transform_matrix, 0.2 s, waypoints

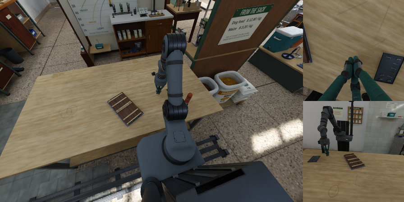R 543 -76 72, 3 7 -100, 92 -39 1, 4. Base. Camera 8 149 788, 54 -16 -83, -29 -96 0
matrix: 0.387 0.922 0.035 0.543 0.919 -0.388 0.067 -0.076 0.075 0.006 -0.997 0.072; gripper: 0.004
base: 0.000 0.000 0.000

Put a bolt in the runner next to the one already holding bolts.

matrix: 0.069 0.996 0.052 0.547 0.980 -0.078 0.182 -0.025 0.186 0.038 -0.982 0.075; gripper: 0.000
